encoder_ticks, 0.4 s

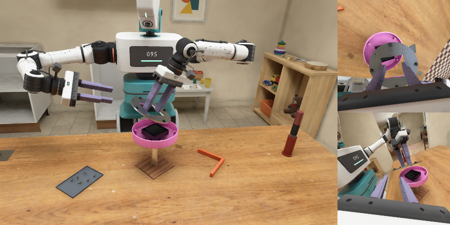R joints 69 77 -70 102 -21 76 -54, 376 -190 304, -16 95 -27, 87 0 -50, 44. L joints 102 28 -87 100 111 -71 -74, 432 -27 267, -1 -46 -89, 56 -74 38, 58. Torso joints 333. Base. Camera 1258 -123 655, -88 17 -44, 17 98 4
2835,2926,1249,3209,1812,2908,1429,44,3209,2367,1058,3182,3308,1242,1202,58,333,0,0,2048

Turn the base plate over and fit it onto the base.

2828,2926,1246,3209,1810,2905,1421,44,3262,2230,992,3067,3290,1114,1233,76,339,0,0,2048
